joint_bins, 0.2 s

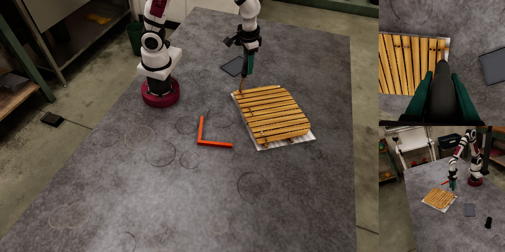R joints -19 14 121 -6 41 -30, 340 130 160, 15 11 -98, -57 82 0, 35. Camera 403 -648 745, -23 56 -79, 93 38 0

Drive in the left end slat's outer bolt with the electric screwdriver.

126 132 117 121 142 129 78
